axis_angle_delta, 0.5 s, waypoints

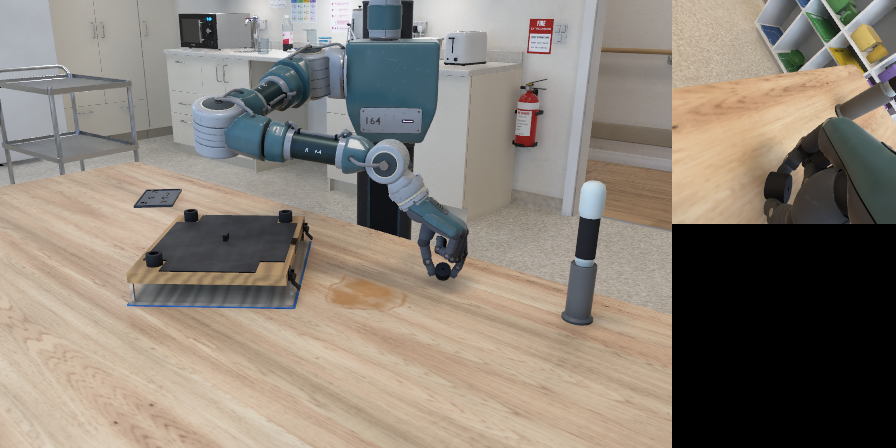R 435 131 24, 5 -1 -100, 10 100 -1, 12, tips 15 28 124, 15 66 125, 7 45 63, -10 42 56, -22 41 51. Base. Camera 1503 76 472, -94 -12 -32, -13 99 -1

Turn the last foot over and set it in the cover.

position: 0.2 0.0 0.1; rotation: 0.11 0.99 0.00 21.7; gripper: 0.0; thumb: 0.1 0.9 -0.2; index: 0.1 -0.9 -0.2; middle: 0.0 0.0 0.1; ring: 0.0 0.1 -0.1; little: 0.1 -0.1 0.0
base: 0.0 0.0 0.0
